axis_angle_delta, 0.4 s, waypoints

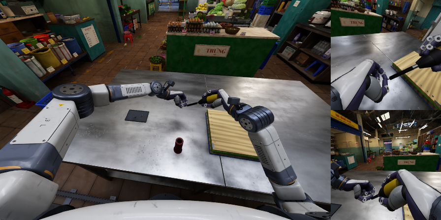R 530 -196 228, 44 60 -66, 90 -29 33, 27, tips 15 24 124, 24 65 125, 6 66 125, -10 43 56, -22 42 51. L 585 -121 126, -44 -59 -67, -84 54 8, 0, tips 16 -43 106, 19 -52 108, 7 -45 64, -10 -43 56, -22 -42 51. Base. Head 0 48. Camera 129 0 602, 67 0 -74, 0 -100 0

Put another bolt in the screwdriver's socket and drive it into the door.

right position: 0.0 0.0 0.1; rotation: 0.34 -0.94 -0.07 0.1; gripper: 1.2; thumb: 0.2 2.9 -1.0; index: -0.2 -1.1 -0.3; middle: 0.0 -1.4 -0.6; ring: 0.0 0.0 0.0; little: 0.1 -0.1 0.1
left position: 0.6 0.8 -0.9; thumb: 0.2 -0.2 -0.1; index: 0.0 0.2 -0.1; middle: 0.0 0.1 0.4; ring: 0.0 0.1 0.3; little: 0.0 0.2 0.3
base: 0.0 0.0 0.0
